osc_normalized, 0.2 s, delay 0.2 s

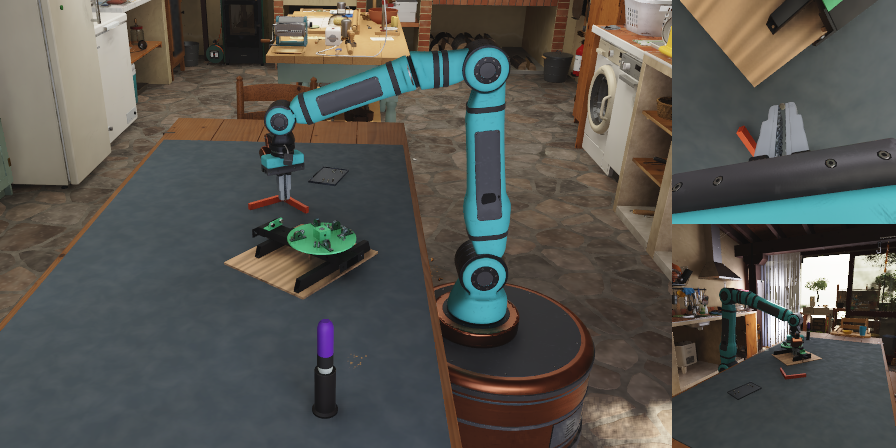R 638 30 100, -2 2 -100, 85 53 0, 6. Base. Camera 379 1782 846, 6 -90 -43, -100 -7 1

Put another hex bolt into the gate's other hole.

[0.054, 0.236, 0.003, 0.120, 0.115, 0.189, 1.00, 0.000, 0.000, 0.000]
